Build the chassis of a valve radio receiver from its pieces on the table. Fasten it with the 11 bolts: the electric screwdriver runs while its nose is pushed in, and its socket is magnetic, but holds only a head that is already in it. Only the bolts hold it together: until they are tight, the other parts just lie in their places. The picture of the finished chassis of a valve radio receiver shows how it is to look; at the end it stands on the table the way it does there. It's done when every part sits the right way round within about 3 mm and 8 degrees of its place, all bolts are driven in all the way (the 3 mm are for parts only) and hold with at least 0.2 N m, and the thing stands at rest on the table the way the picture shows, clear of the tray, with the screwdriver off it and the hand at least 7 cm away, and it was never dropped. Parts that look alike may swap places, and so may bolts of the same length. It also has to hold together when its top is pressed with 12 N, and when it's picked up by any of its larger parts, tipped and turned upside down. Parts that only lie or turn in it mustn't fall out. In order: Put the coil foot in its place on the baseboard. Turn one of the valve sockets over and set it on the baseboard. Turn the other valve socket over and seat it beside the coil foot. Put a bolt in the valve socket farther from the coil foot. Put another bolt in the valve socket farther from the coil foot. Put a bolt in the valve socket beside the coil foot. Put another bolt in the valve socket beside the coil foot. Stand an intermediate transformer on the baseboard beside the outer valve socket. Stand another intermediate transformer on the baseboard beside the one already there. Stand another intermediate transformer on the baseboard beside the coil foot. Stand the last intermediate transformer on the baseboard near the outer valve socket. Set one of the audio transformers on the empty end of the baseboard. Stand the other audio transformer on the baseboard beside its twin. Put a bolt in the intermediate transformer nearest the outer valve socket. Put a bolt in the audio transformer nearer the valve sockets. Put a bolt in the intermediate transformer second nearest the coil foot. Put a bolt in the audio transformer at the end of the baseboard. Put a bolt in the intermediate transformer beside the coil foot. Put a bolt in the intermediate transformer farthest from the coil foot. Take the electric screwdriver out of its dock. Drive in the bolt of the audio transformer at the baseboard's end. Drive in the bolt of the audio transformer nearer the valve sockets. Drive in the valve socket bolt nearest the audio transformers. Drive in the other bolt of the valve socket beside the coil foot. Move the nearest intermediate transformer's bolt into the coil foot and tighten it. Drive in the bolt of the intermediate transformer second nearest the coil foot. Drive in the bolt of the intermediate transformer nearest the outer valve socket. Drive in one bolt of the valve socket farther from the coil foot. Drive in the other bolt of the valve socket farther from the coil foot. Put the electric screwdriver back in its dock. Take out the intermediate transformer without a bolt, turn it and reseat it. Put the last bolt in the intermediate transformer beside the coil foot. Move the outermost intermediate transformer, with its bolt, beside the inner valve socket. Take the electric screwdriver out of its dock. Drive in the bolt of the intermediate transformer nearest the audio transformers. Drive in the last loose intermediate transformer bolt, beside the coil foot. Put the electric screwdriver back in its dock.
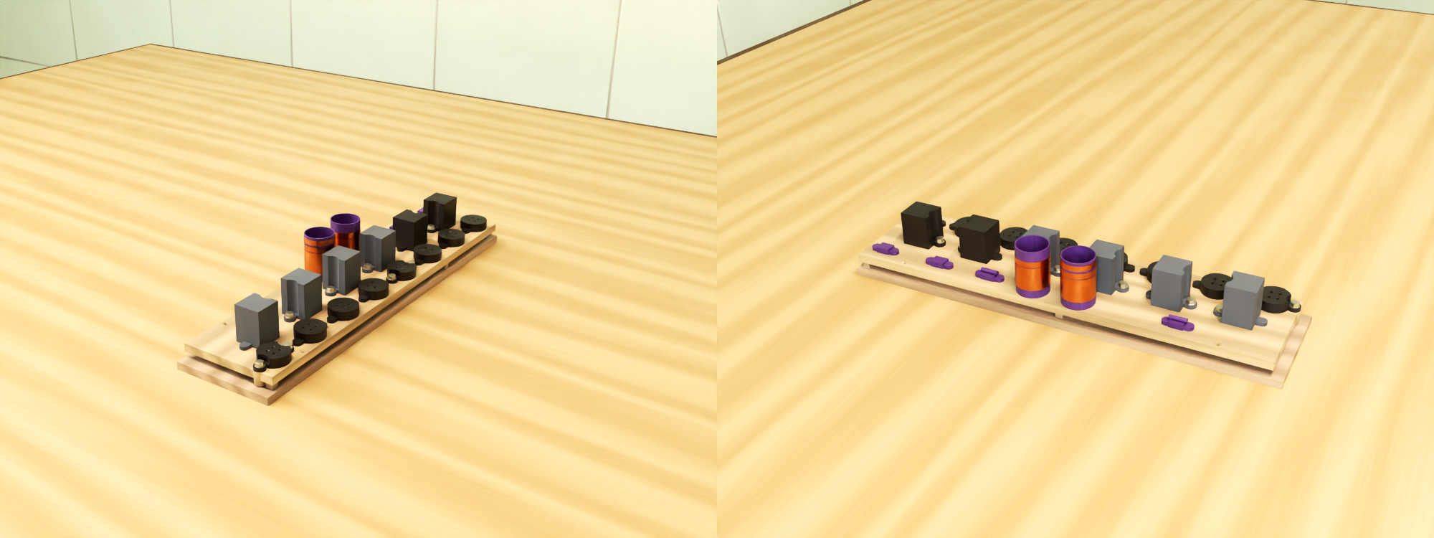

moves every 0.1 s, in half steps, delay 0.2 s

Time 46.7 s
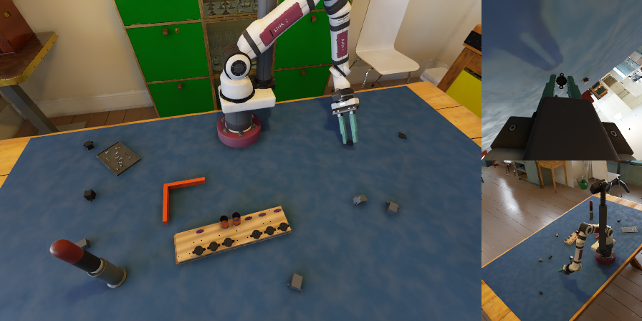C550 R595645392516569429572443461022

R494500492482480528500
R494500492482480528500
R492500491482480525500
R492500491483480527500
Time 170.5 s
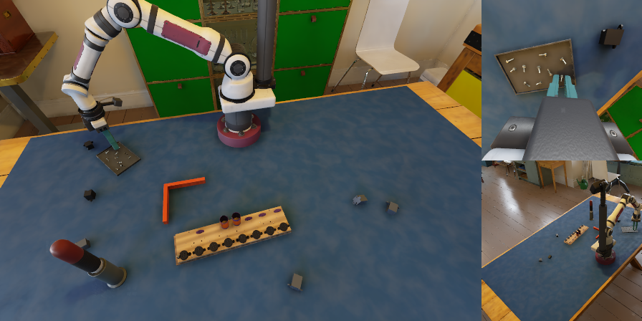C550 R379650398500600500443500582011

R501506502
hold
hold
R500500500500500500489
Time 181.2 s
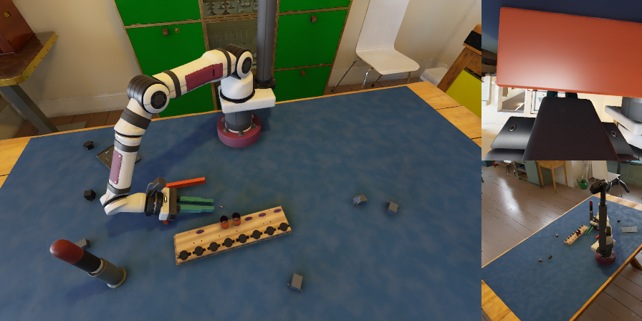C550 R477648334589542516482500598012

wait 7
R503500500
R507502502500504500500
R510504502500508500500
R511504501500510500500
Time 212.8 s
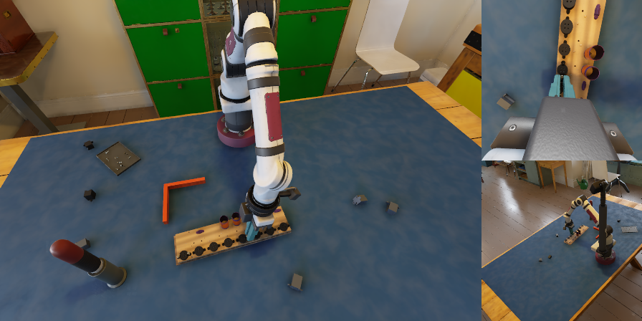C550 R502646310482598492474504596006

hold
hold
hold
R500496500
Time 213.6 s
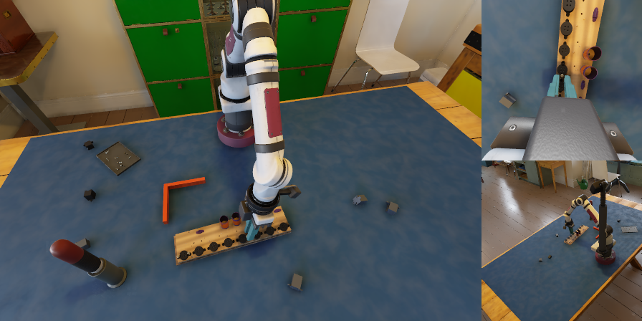C550 R502643309482598491474504596010

R401484496503492497500
R395490501503492497497
R394494507502492499500
R395496511502490499500
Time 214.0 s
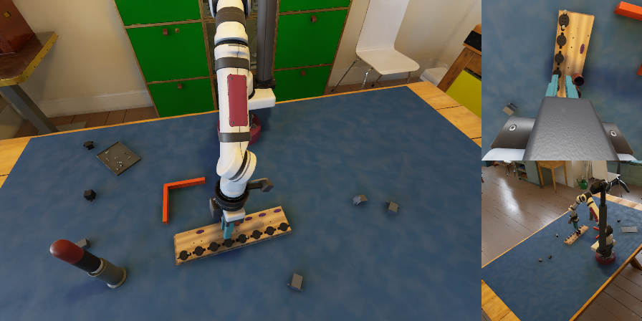C550 R485637309485599492469503595014

R395500517503490500500
R394502525503492500500
R395502532504492499500
R396504537503492497500
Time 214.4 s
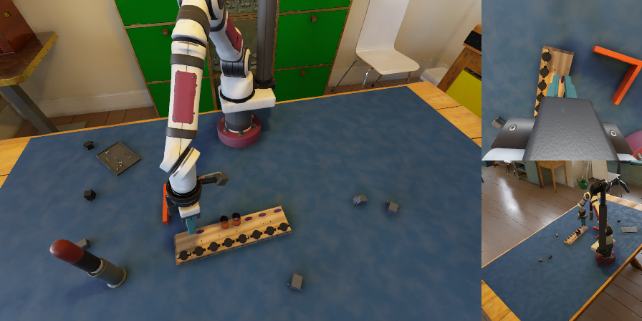C550 R462637312488599493462502593010

R399506541502492499500
R402506547503490500500
R405504552504490499500
R406504556504492499500
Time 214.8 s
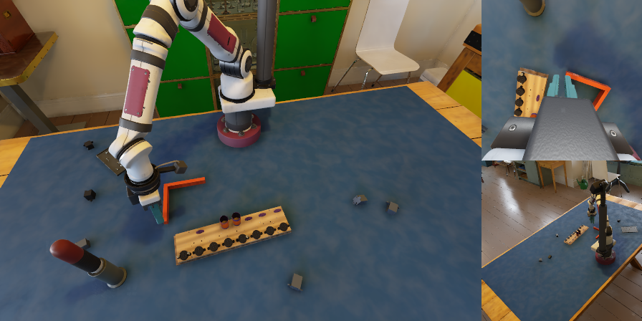C550 R438638322492599494455502589010

R409506562503492500500
R411508565503492500500
R415508570504492499500
R420508576504492499500
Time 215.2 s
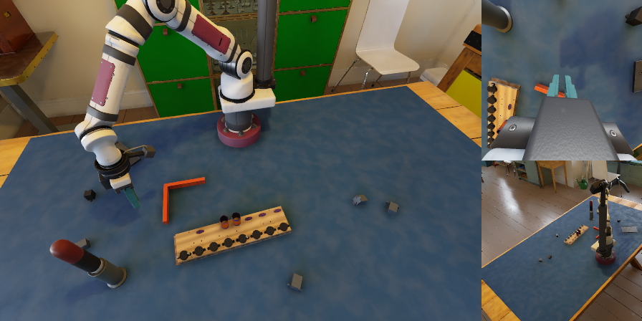C550 R421639333494600495450502587010

R424508581504492499500
R428506583504492499500
R432506584504490499500
R439508589504490499500
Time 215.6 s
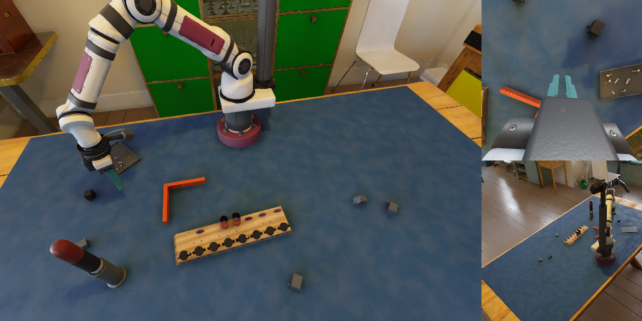C550 R404640349497600496445501584010

R443512594504492499500
R447514596504492499500
R450518596504492499500
R456520591504492499500
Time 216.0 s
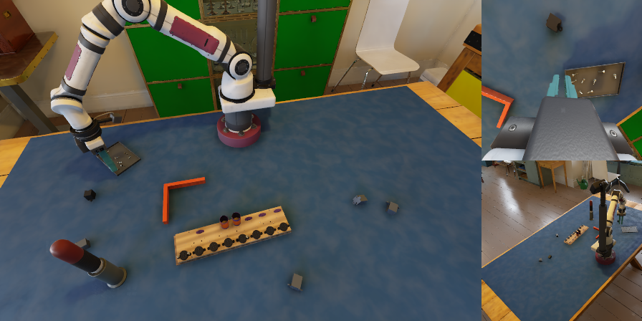C550 R391642368499600498440501580010

R468524568
R483528542503496500500
R494520521
hold
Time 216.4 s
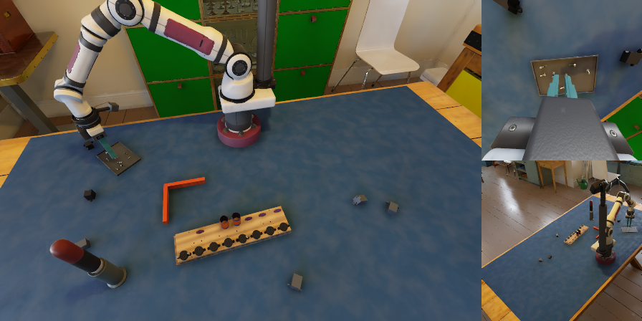C550 R383646385500600499436501577010

hold
hold
hold
hold
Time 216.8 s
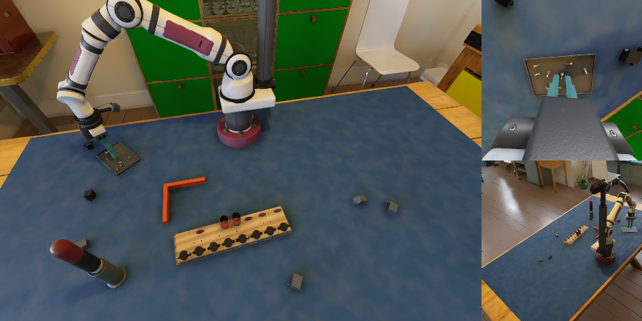C550 R383648386500600500435500576010

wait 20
R497504500
R497508500
R499512498
R500512497
R499512498
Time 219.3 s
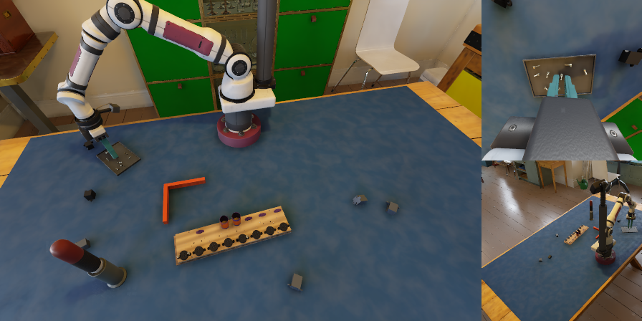C550 R383649386500600500435500576010

R500510500
R501508502
hold
R498502501
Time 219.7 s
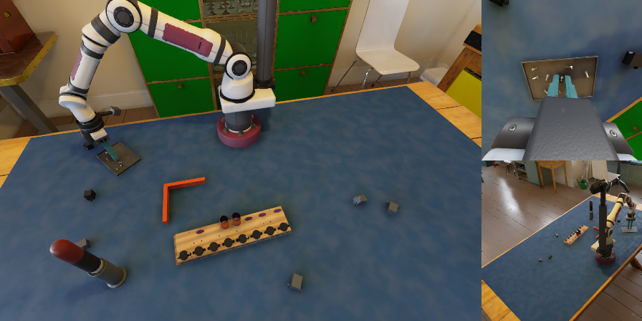C550 R383651386500600500435500576010

R500500500500500500489
R500500500
hold
hold
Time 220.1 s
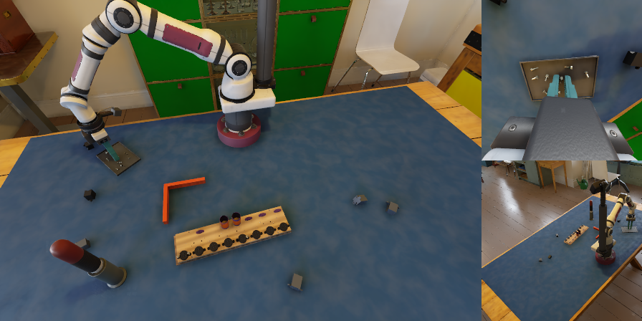C550 R383652386500600500435500576010

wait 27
R502494499500498500500
R506478492500492500500
R513466484500484500500
R520470473500474500500
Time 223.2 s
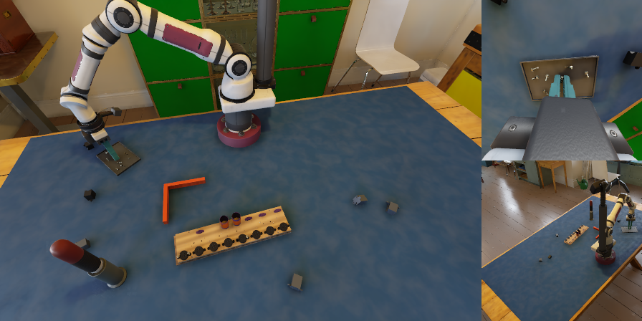C550 R383652386500600500435500576006

R525480467499466498500
R528488461500462497500
R527492460500462500500
R527494460500462500500
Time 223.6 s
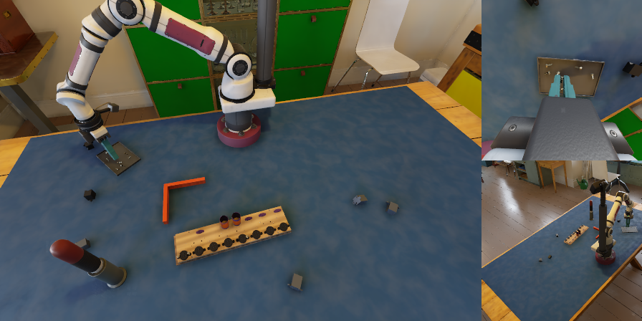C550 R387645380500600500420500560006

R528494461499462498500
R529496463499462498500
R529498463500464500500
R529498463500464500500
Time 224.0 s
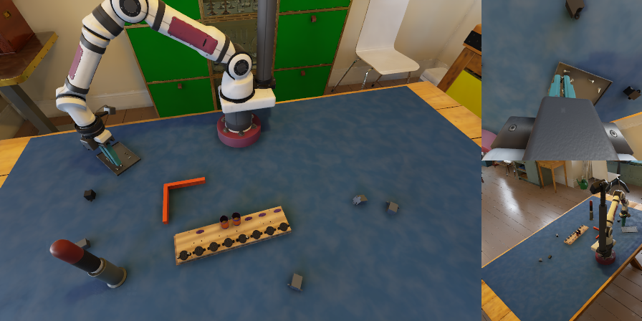C550 R393644372500600500407500538006

R529498463499462498500
R528500461499462498500
R527502460500462500500
R527500460500462500500
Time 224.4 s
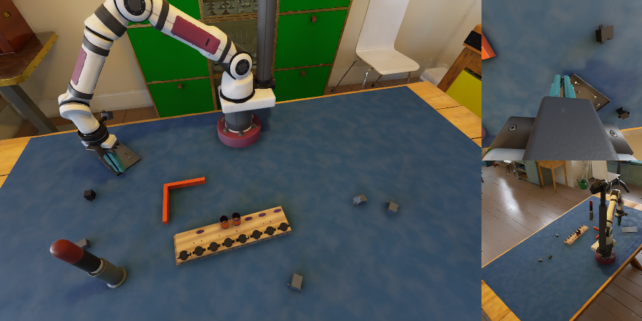C550 R399644364500600500401500511006

R528500461499462498500
R526500463499462498500
R526502463499464498500
R528504461500464500500
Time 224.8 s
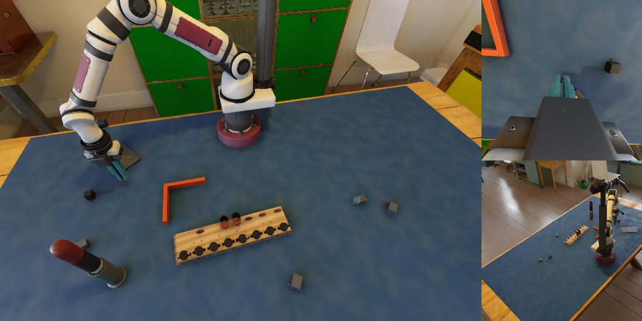C550 R405644356500600500402500482006

R528506461500462500500
R528506461499462498500
R528506461499462498500
R528508461497462500500
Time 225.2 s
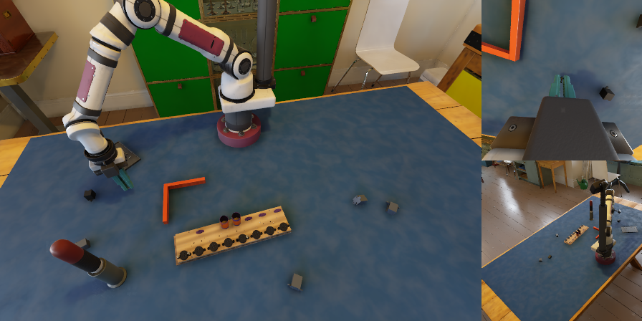C550 R412645347500600501412500452006

R527510460497462500500
R526512463500464500500
R526516466500466500500
R520522473499474498500
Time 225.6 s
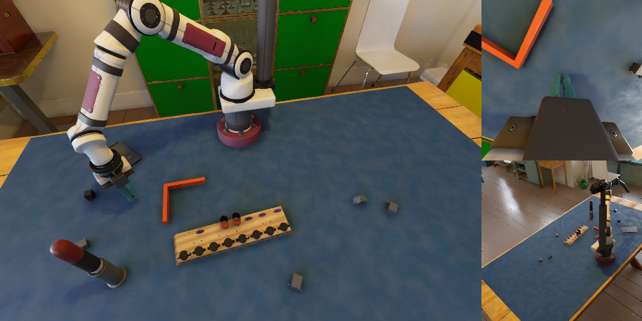C550 R417646340500600500427500432006

R513524481497482500500
R506522492
R502516499500498500500
R500508500
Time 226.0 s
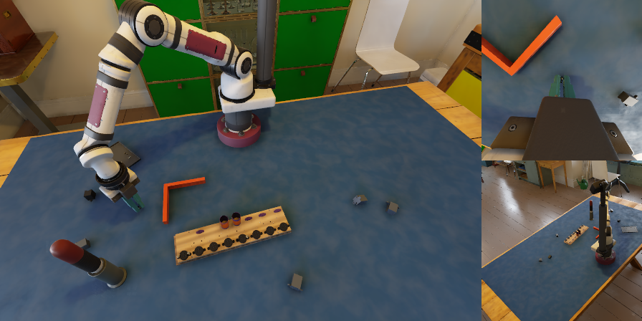C550 R421651333500600500443500418006

R500502500
hold
hold
hold
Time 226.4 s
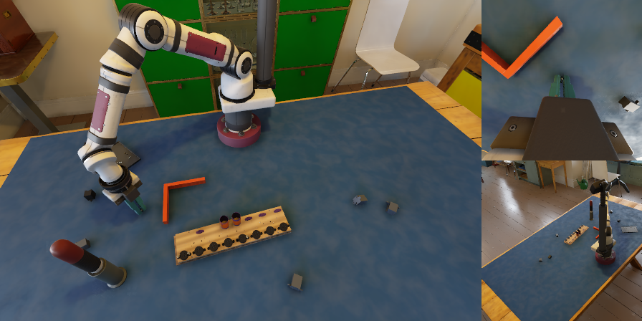C550 R421653333500600500443500418006

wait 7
R500500500500500500514
R500500500500500500506
hold
hold
R500496500
R499478498501500504500
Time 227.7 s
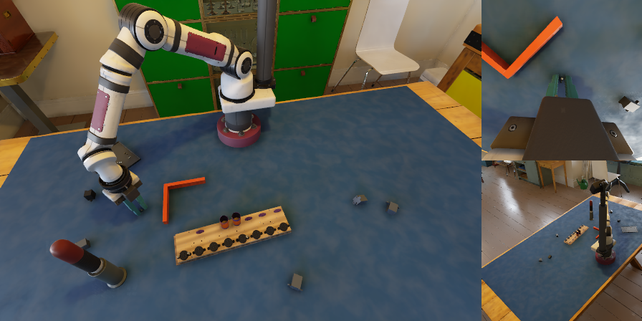C550 R421653333500600500443500418012

R499464498506500511500
R502468499514500517500
R503478497519500523500
R505486496520500528500
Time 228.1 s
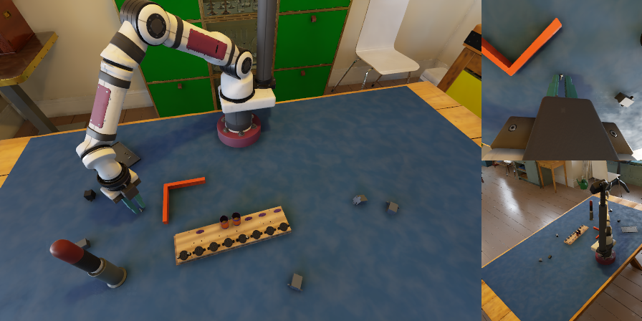C550 R421648333495600503443500418012

R506490498519500529500
R506494498519500529500
R503496497521500529500
R502496496521500529500
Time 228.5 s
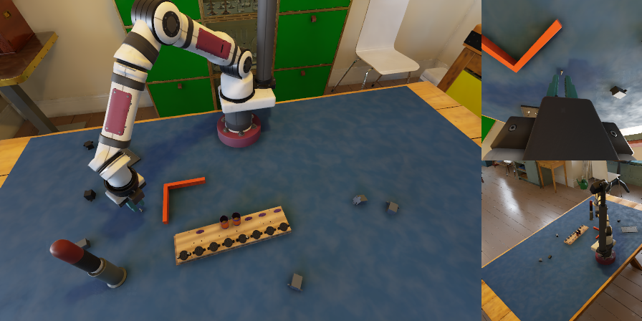C550 R422645333478596516443500418012

R505498496520500530500
R506498498519500529500
R506500498519500529500
R506502498520500530500
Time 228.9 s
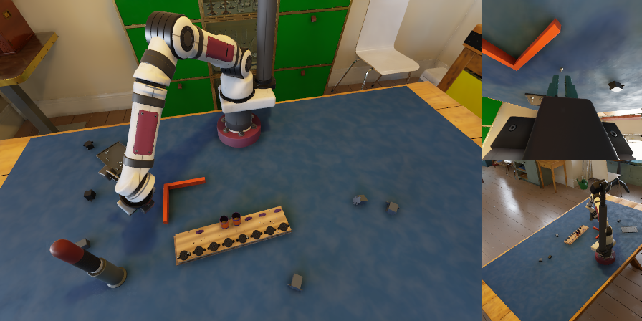C550 R423644332455584531443500418012

R507502496520500530500
R507504496519500529500
R506506495520500528500
R505508496520500528500
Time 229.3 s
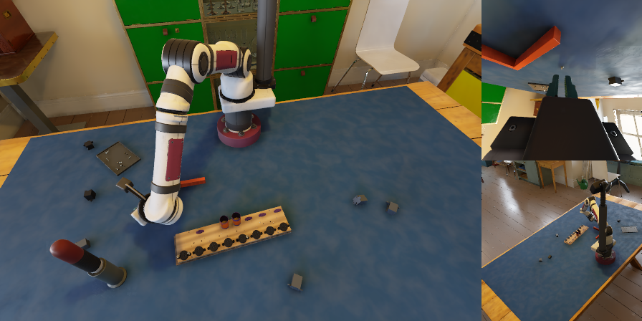C550 R424644332441569541443499418012

R505512496519500526500
R505518496515498521500
R503518497510498515500
R502510499
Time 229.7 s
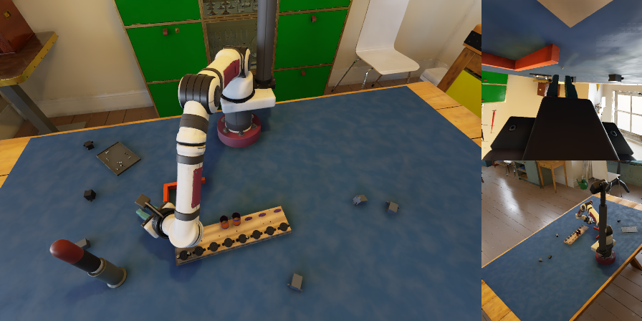C550 R425646331428547551442500418012

R500504500
R500502500500500500500
R500500500
hold
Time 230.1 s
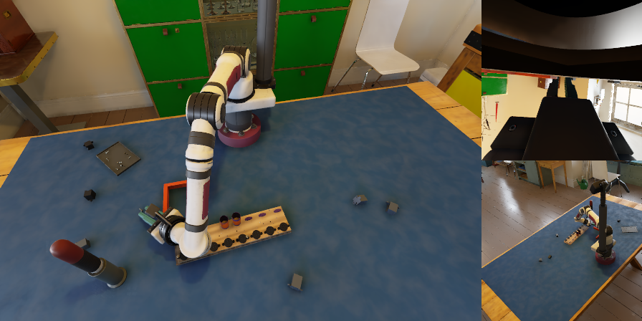C550 R426648330425542551443500418012

hold
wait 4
R497502503500504500500
R493504504500506500500
R493506504500508500500
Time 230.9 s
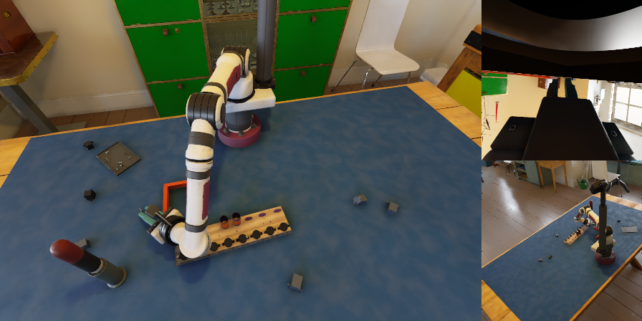C550 R426648330426542552443500418012

R494504505500506500500
R492504506
R491504505
R492506506
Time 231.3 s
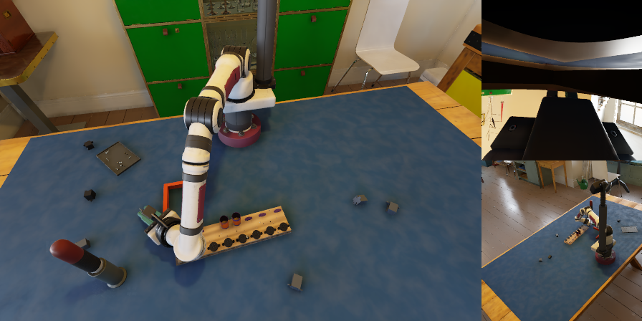C550 R424649331428542555439500421012

R491506508
R491506508
R492504506
R494504505
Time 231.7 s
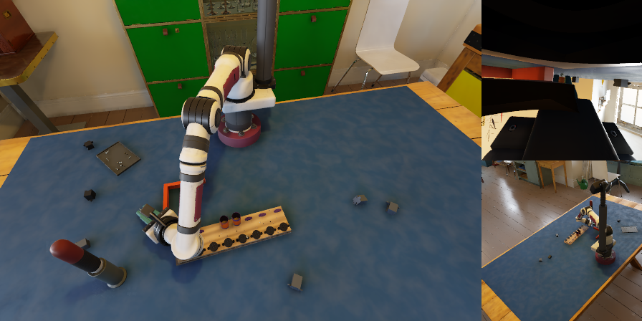C550 R422650333428542555439500421012

hold
R497502503
R498502501500500500488
R498502501
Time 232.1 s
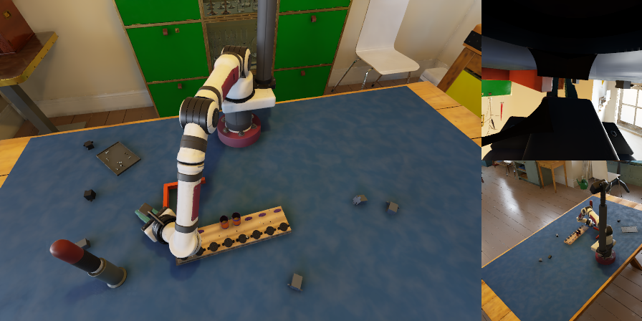C550 R421651334428542555439500421012

hold
hold
hold
hold
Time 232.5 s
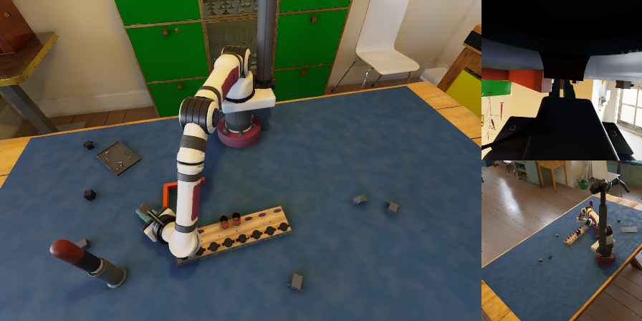C550 R421651334428542555439500421006

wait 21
R500498500
R507482499501500494500
R516466494500498487500
R534466488499496477500
R547474485500494469500
R553482482500492466500
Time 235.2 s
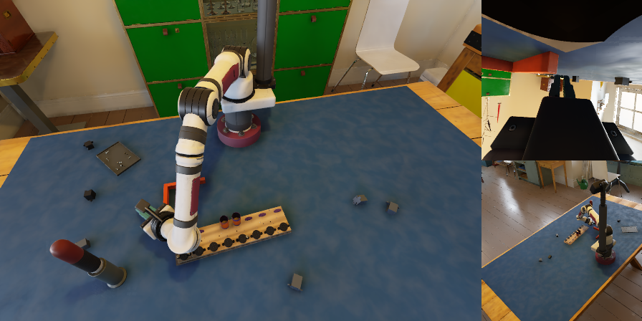C550 R423647333430547554440503420006

R553488480499492464500
R554490481498490463500
R556490483496490464500
R557490481496490464500
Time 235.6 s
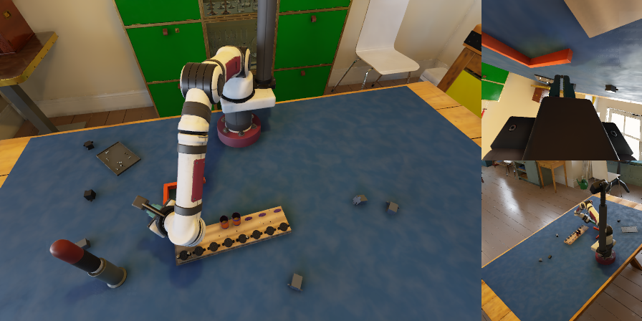C550 R435643329441564550448517416006

R556492480496488464500
R557492479495486465500
R557494479495486465500
R559494480495486465500
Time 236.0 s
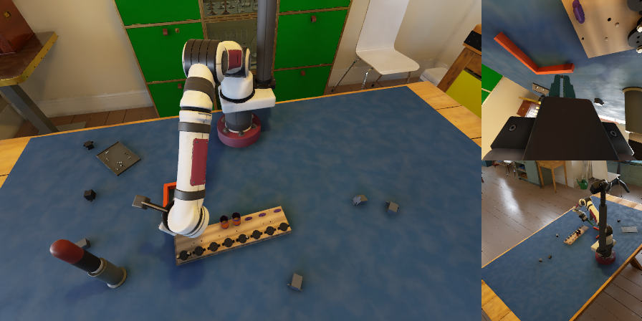C550 R447641325455578542462526411006

R559492480492486465500
R559494480492486465500
R557496479490484466500
R559496477489484468500
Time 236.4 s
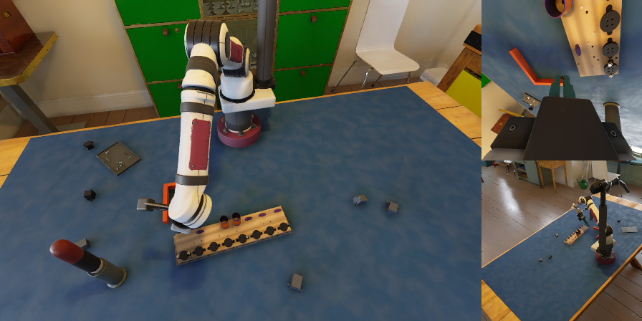C550 R461639320473590533481529406006

R559496477489484468500
R557496479489482468500
R556496477487482469500
R556498477487484469500
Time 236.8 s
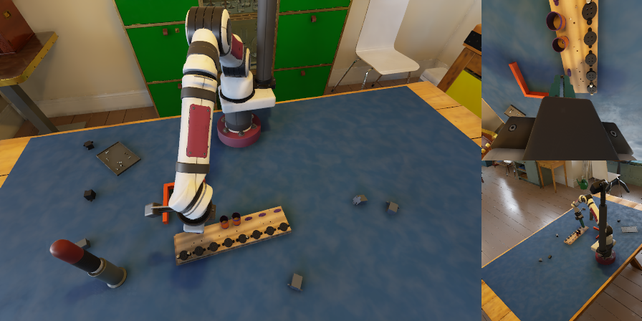C550 R472638316489596525497525403006

R557500479485484469500
R557502479483482470500
R556504477484482471500
R549512481487484475500
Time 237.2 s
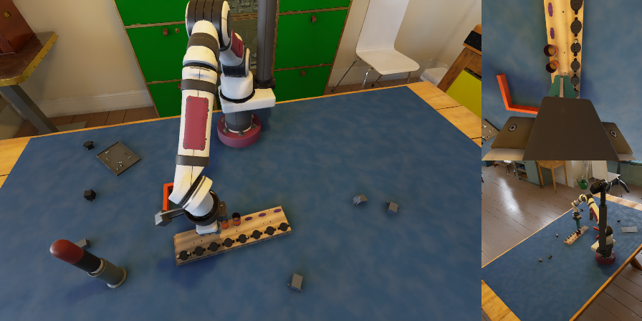C550 R484638312507599514514513402006

R537522485488488479500
R522528492493494488500
R509530495
R502518499
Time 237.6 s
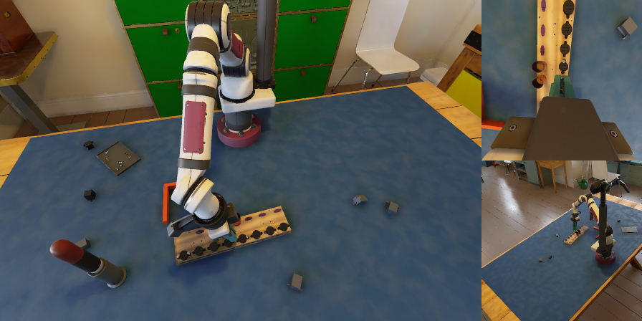C550 R493641308522597507526501403006

R500506500
hold
hold
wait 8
R500502500
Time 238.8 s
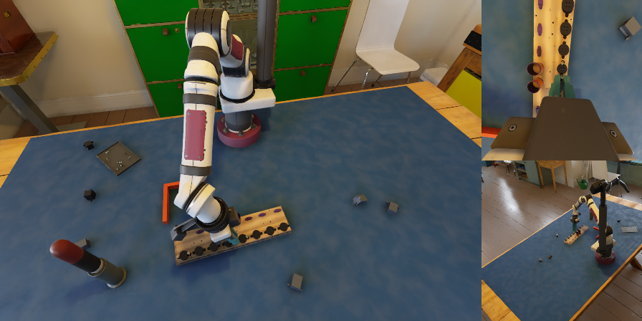C550 R494645308523597507526501403006

hold
R501502502
hold
R500502500
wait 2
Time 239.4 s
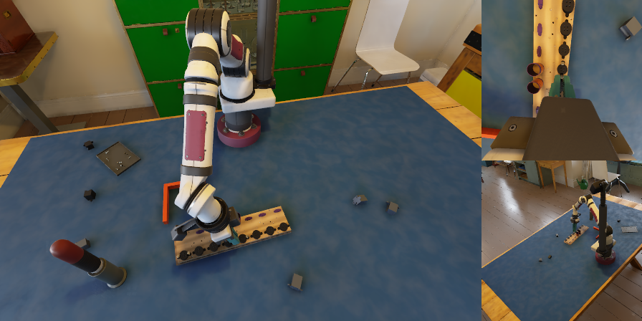C550 R494645308523597507526501403006

R498502501
hold
R500502500
R500504500
